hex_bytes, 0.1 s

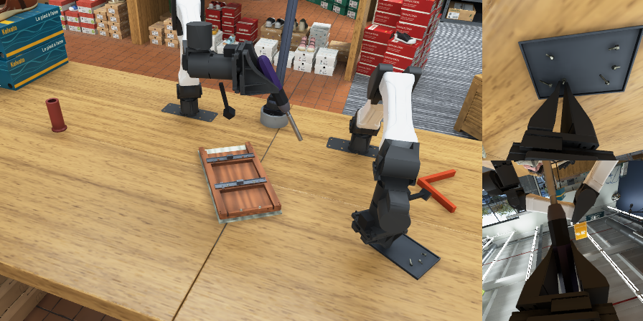R 90 407 848, 98 -6 -18, 18 -1 98, 27. L 368 710 660, 0 100 0, 35 0 -94, 9. Camera 725, 2 59 81, 100 -3 0

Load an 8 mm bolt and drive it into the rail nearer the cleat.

800800800800800800C69800800800800800800FFF
